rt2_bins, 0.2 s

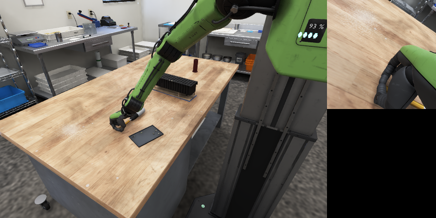R 72 -657 0, 7 -4 -100, -4 -100 3, 0, tips 19 39 106, 19 51 108, 7 45 64, -10 42 57. Base. Camera 582 -71 606, -72 -43 -54, -51 86 0

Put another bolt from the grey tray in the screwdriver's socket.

0 128 129 127 128 128 128 255 128 128 128 128 128 128 128 128 128 128 128 128 128 128 128
